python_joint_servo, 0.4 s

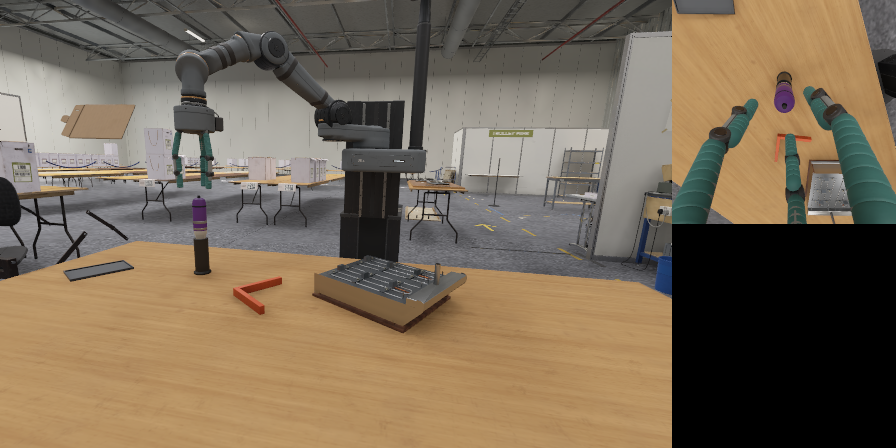R joints 55 -14 49 71 -20 69 -163, 491 -440 1019, 0 -1 -100, -98 -21 0, 72. Torso joints 862. Base. Camera 1295 104 1086, -97 -18 -19, -19 98 2
arm.servo_j([0.969, -0.239, 0.853, 1.245, -0.348, 1.212, -2.840])
arm.gripper.move(0.072)
torso.move(0.862)
base.move(0.000, 0.000, 0.000)

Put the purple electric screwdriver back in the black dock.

finish()
